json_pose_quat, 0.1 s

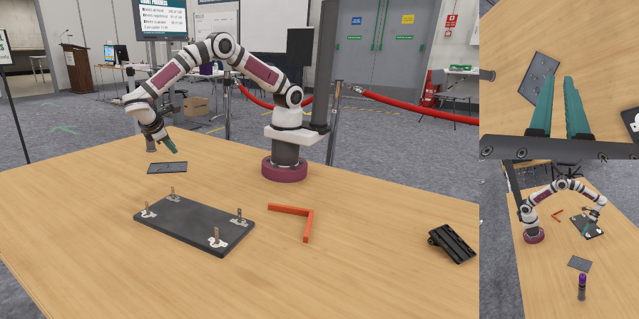R 312 -248 896, -63 -24 -74, 29 81 -51, 13. Camera 907 504 1232, -73 -57 -38, -62 79 0
{"arm": {"position": [0.312, -0.248, 0.896], "rotation": [0.295, -0.226, -0.904, 0.209], "gripper": 0.013}}

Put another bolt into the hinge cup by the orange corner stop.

{"arm": {"position": [0.302, -0.264, 0.895], "rotation": [0.262, -0.295, -0.898, 0.193]}}
